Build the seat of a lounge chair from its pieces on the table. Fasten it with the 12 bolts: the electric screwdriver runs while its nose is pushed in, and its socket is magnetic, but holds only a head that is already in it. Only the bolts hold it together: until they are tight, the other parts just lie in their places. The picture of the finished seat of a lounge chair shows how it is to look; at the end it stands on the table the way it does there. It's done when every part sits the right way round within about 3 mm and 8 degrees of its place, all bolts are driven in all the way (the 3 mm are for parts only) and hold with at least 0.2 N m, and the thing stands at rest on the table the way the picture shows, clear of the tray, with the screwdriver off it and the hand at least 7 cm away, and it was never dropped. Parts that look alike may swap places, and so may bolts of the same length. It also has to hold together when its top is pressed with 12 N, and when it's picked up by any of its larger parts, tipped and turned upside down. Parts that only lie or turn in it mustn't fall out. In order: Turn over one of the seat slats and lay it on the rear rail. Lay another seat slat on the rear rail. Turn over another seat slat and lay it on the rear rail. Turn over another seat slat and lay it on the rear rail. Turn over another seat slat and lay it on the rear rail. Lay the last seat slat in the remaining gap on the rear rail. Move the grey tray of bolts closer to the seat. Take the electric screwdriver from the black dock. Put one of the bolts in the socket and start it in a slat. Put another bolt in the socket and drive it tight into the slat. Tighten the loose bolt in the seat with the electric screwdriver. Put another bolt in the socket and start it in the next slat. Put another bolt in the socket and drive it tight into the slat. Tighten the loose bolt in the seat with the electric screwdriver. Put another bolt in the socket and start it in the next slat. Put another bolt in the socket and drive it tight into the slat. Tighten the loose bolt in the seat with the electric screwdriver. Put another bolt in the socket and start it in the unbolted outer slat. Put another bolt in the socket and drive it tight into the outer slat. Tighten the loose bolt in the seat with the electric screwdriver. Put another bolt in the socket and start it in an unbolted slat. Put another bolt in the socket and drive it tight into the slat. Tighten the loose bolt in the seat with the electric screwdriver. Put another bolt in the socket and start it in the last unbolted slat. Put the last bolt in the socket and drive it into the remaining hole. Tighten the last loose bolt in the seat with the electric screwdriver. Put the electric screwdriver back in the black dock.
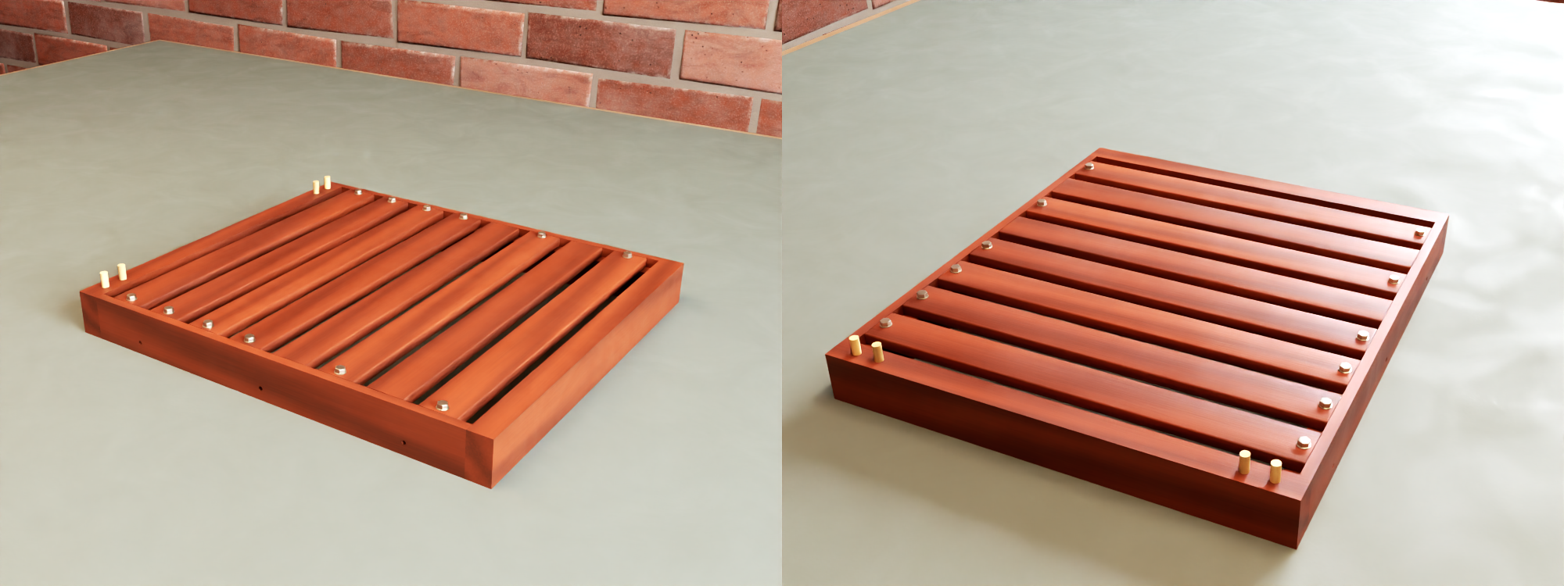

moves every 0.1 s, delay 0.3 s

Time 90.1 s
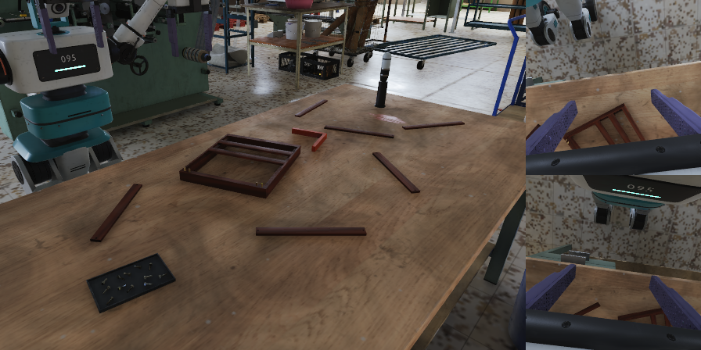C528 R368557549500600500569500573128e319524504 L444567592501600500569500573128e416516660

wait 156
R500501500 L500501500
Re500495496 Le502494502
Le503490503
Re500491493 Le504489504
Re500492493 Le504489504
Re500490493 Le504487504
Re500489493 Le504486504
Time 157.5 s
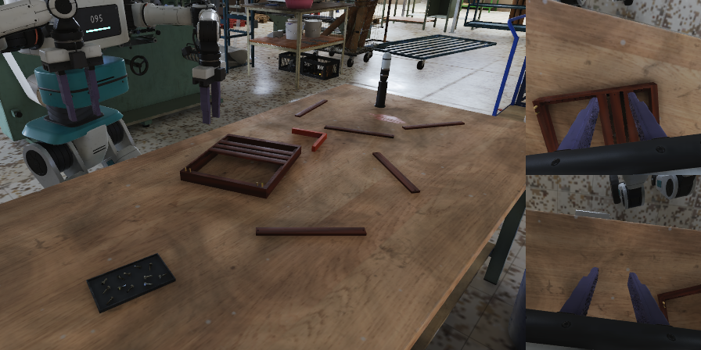C528 R389589493500600500571501570051e325538457 L462611550498600502537499593052e452542623

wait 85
B500500499
R497500499 L498500497500501500500 B500500489
R490500495500503500500 L495500489500503500500 B500500472
R481500491500505500500 L490500478500505500500 B500500455
R476500491501506500500 L487499474500506500500 B500500446
R480500494501505500500 L488500479500505500500 B500500446
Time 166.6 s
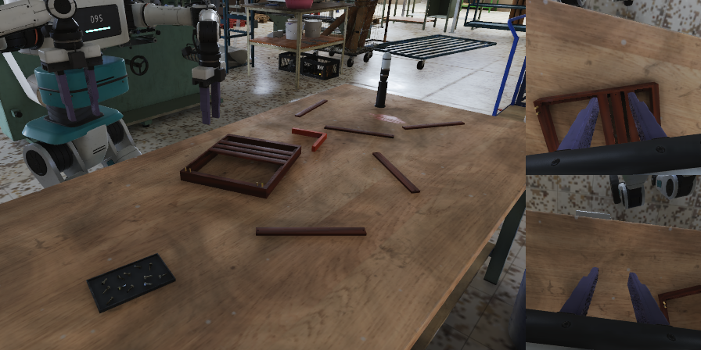C528 R387589493500600499572501570051e323538458 L462612548497600502539499592052e452542621

L495500492 B500500455
R506500502500499500500 L504500506500499499500 B500500472
R519500504499495501500 L514500518499495500500 B503500490
R525500505499494501500 L518501523499494500500 B513500500
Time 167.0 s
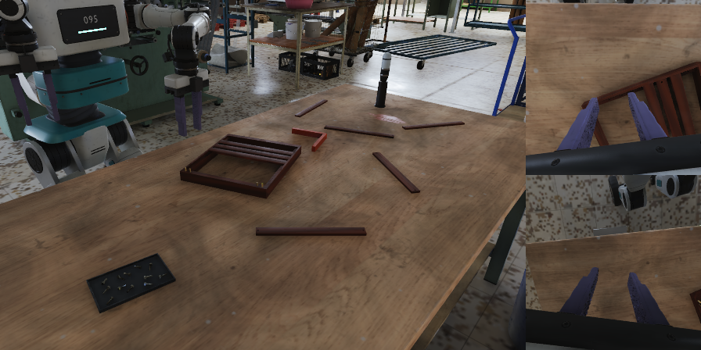C528 R363589484500600500586500551051e292539464 L447611521497600503558499581052e449542595

R522500504500495501500 L516501520500495500500 B527500502
R514501501501497500500 L509501510501497501500 B536500501
L504501503501498501500 B533500500
R501500500 B519500500
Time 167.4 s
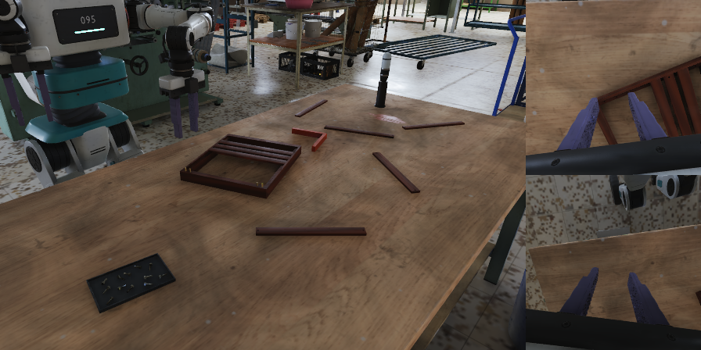C528 R362589484500600500586500551051e294538463 L448611520498600502559499581052e455542594

hold
hold
hold
hold
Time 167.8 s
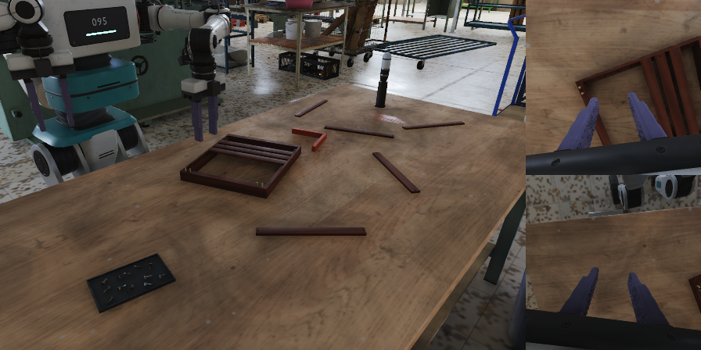C528 R379589476499600501584500554051e309538454 L463612516497600503555499583052e467542589

hold
hold
hold
hold
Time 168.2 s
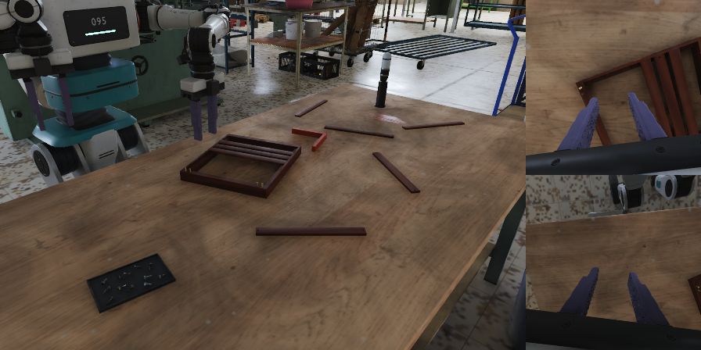C528 R378589476500600500584500554051e308538455 L462612516498600503555499583052e466542590

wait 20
L501500501
L503501505500498500500
L506501510500496500500
L511503517501494499500
L516504525501492499500
L521504532501489499500
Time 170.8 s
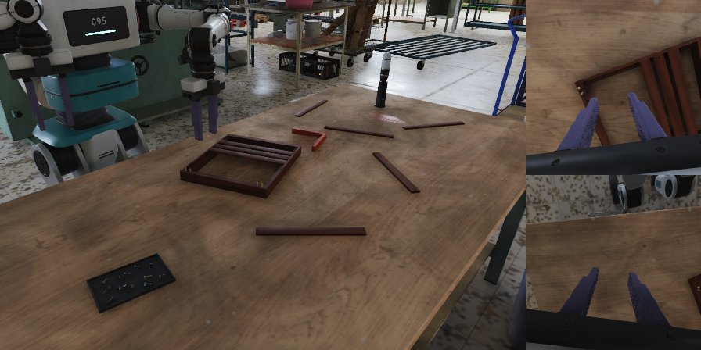C528 R378589476500600500584500554051e308538455 L462612517498600503554499584052e467542590

L524504538502487499500
L525505541502486498500
L526506542502485498500
L526506542502485498500
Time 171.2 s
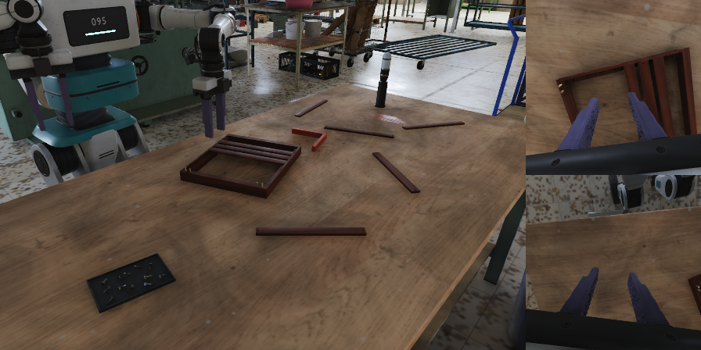C528 R378589476500600500584500554051e308538455 L469613528499600503544497590052e471542600

L526506542502486498500
L526506541502486498500
L527506541502486498500
L527506542502486498500
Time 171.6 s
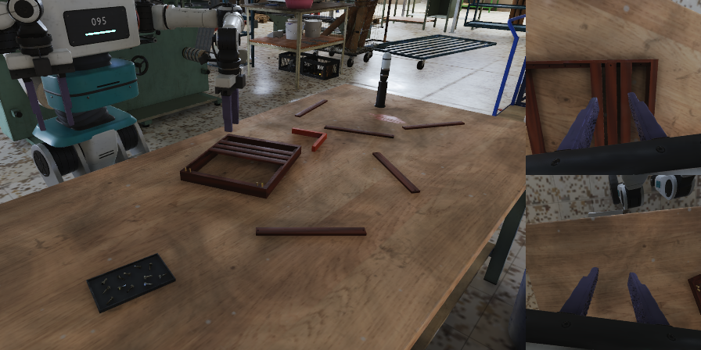C528 R378589476500600500584500554051e308538455 L479615544501600506525494597052e475543617

L526506542501486498500
L526505541501486497500
L526505541501485497500e495498528
Re500500500 L526506542502485498500
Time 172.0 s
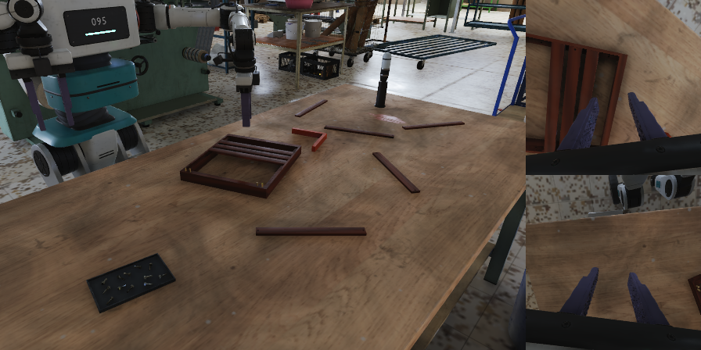C528 R378589476500600500584500554051e308538455 L492618564502600508501491600052e476544632

L526507542501486497500e494499524
Re501504500 L526507541501486497500
L527504540501486497500e494498521
L525506542501486497500
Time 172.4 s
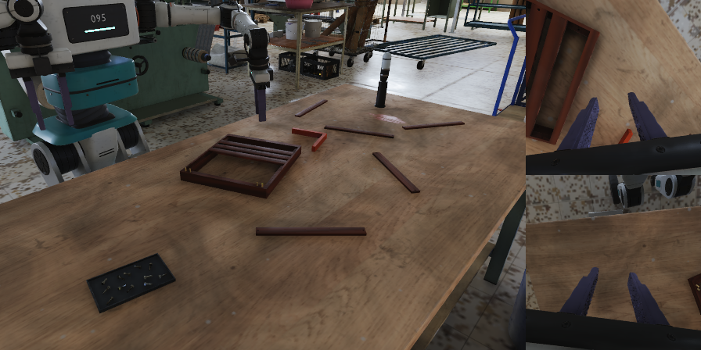C528 R378589476500600500584500554051e308537455 L503620582504599510478491597052e473544645

L527503540500486496500
L525506541501486497500
L526506541501486497500
L526505541501486496500
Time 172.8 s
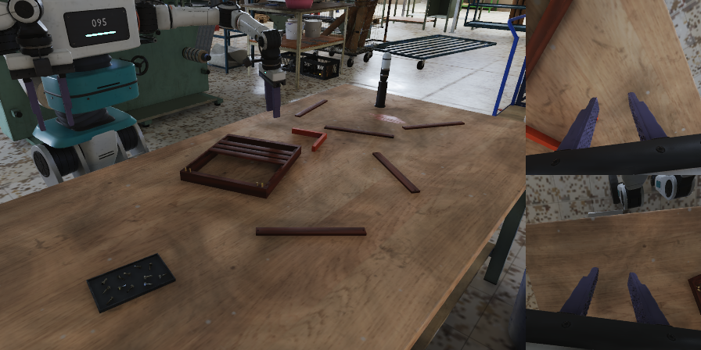C528 R378589476500600500584500554051e308539455 L514623601506599512458491590052e470544655

L526505542500486496500
L527505541500486496500
L527506540500486496500
L524505538501487496500e500499500
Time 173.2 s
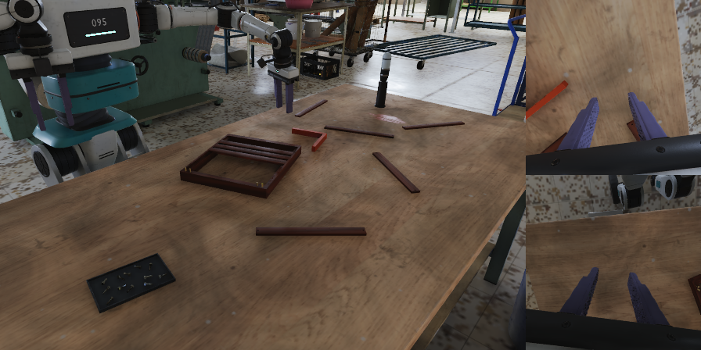C528 R378589476500600500584500554051e308539455 L526626619507599515439493579052e468545661

L522504535501488496500
L517503528500490497500
L512503520500493498500
L508501512500496498500
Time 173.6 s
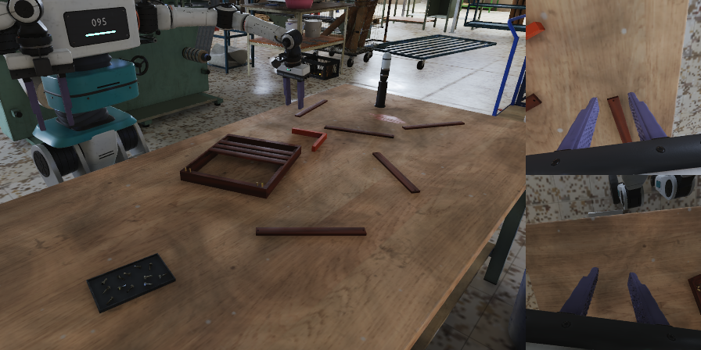C528 R378589476500600500584500554051e308538455 L537628637509598516424496564052e467546662

L504501506
L502501503
hold
L500500500
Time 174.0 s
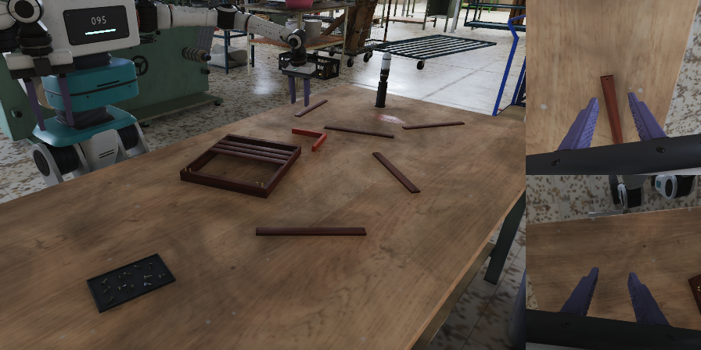C528 R378589476500600500584500554051e308538455 L542629646510598517417499555052e467547661

hold
hold
hold
hold
hold
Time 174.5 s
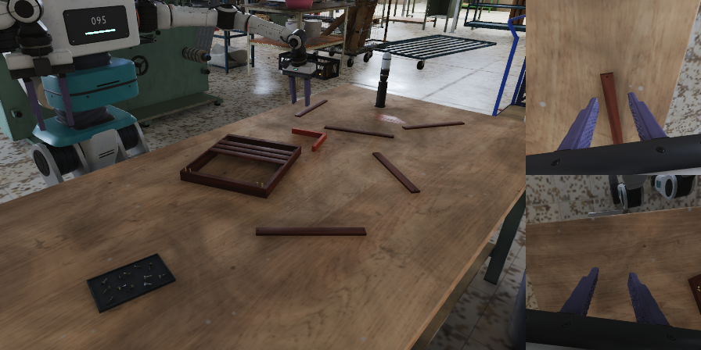C528 R378589476500600500584500554051e308538455 L543629647511598518417499555052e467547661

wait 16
L500501499
L500504499
L501509498
L502515496
L502517495
L501516496
L500512498
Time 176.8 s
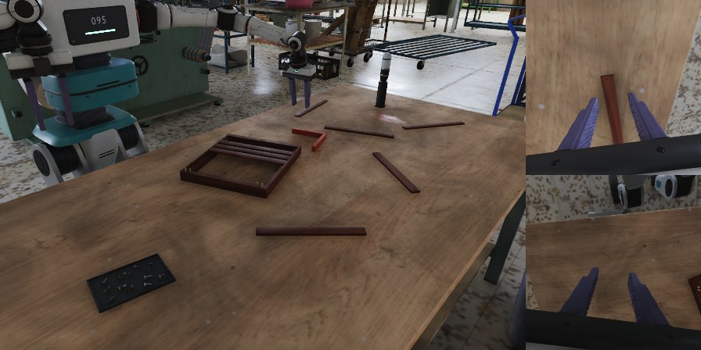C528 R378589476500600500584500554051e308538455 L543632646511598518416499555052e468548660

L500510499500501500500
L501507500
L500505500
hold
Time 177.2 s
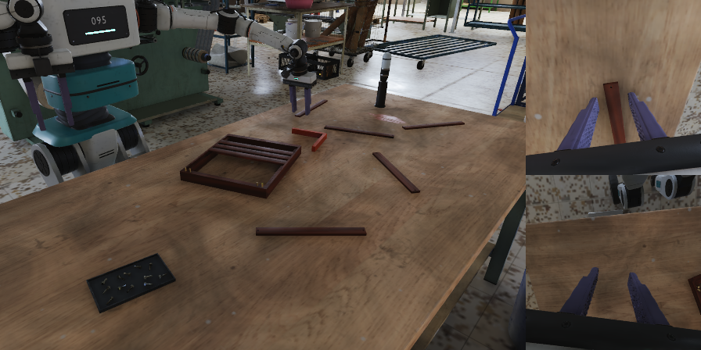C528 R378589476500600500584500554051e308538455 L543638645510598518417499555052e469550657

L500502500
hold
hold
hold
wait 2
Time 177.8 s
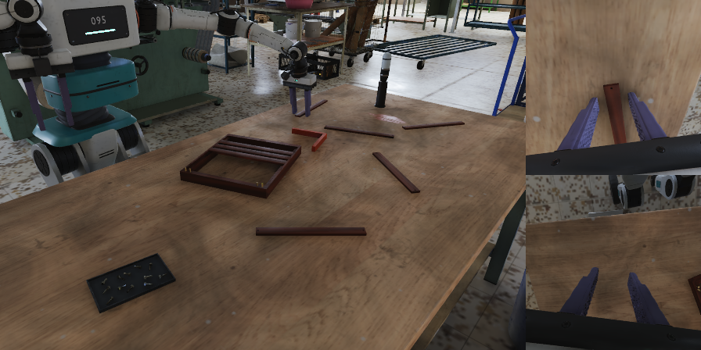C528 R378589476500600500584500554051e308538455 L544640645511598517417499556052e469551657

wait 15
L500500500
L500499500500500500460
L500499499500500500460
L500499500500500500460
L500499500500500500460
L500500500500500500472
hold
hold
